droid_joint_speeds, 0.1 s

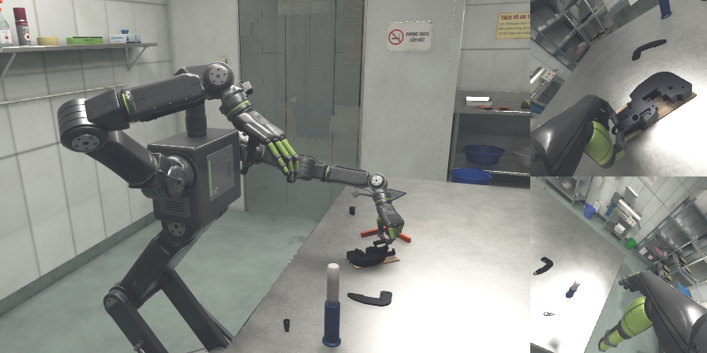R joints 5 126 30 111 -64 73 -144, 386 -304 472, 0 0 -100, 100 0 0, 96, tips 15 -12 123, 21 106 124, 4 106 125, -13 107 122, -28 104 102. L joints 49 48 -47 62 95 -63 -54, 564 341 39, -1 -5 -100, -64 77 -3, 4, tips 17 -32 107, 18 -58 108, 6 -45 63, -10 -43 56, -22 -42 51. Torso joints 393. Base. Camera 744 -1152 749, -38 88 -30, 92 39 -2

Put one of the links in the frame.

[0.00, 0.00, 0.00, 0.00, 0.00, 0.00, 0.00, 0.00, 0.000, 0.000, 0.000, 0.000, 0.000, 0.000, 0.000, 0.000, 0.000, 0.000, 0.000, 0.000, 0.000, 0.000, 0.000, -0.07, 0.04, 0.00, 0.11, -0.07, 0.14, 0.22, 1.00, 0.000, 0.000, 0.000, 0.000, 0.000, 0.000, 0.000, 0.000, 0.000, 0.000, 0.000, 0.000, 0.000, 0.000, 0.000, 0.000, 0.000, 0.000, 0.00]
